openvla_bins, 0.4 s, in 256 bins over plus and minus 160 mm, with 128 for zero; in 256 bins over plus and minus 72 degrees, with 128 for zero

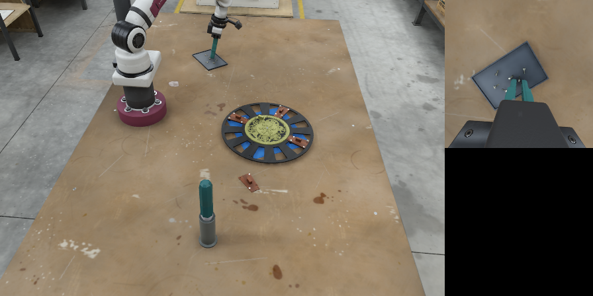R -41 -409 1565, -19 70 69, 11 -68 72, 11. Camera 1563, 0 -72 -69

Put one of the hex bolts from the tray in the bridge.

128 129 130 128 128 128 34
